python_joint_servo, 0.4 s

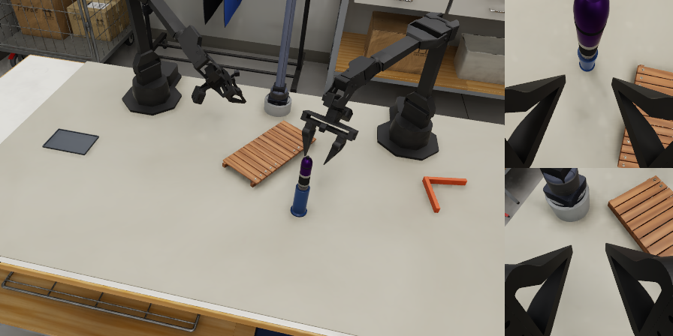R joints 63 -6 131 51 44 -93, 119 -114 106, -33 55 -77, 86 51 0, 40. L joints 44 7 98 -12 51 28, 419 164 165, 42 -18 -89, -38 -92 1, 56. Camera 1261 138 887, -72 -12 -69, -21 98 4
right.servo_j([1.093, -0.110, 2.284, 0.895, 0.773, -1.615])
right.gripper.move(0.040)
left.servo_j([0.776, 0.114, 1.702, -0.213, 0.894, 0.480])
left.gripper.move(0.056)

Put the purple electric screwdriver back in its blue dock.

left.servo_j([0.783, 0.086, 1.728, -0.217, 0.900, 0.487])
